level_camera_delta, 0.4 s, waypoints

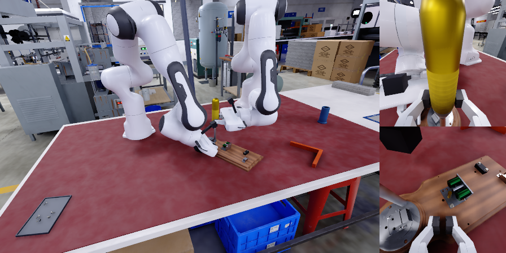R 87 488 774, 79 57 23, 27 0 -96, 9. L 106 384 846, -100 -1 -2, -2 -1 100, 33. Camera 519, -2 44 90, 100 6 0

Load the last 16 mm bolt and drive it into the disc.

R500502500500500500501 L500502500500501500467
